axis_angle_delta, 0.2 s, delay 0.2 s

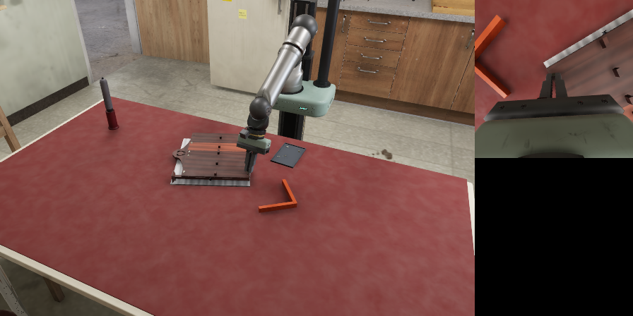R 702 62 812, 34 -3 -94, -7 -100 1, 6. Base. Camera 1688 443 1616, -75 -32 -58, -40 92 0

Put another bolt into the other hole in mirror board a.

position: 0.0 0.0 -0.4; rotation: 0.41 -0.91 0.00 0.5; gripper: 0.0
base: 0.0 0.0 0.0
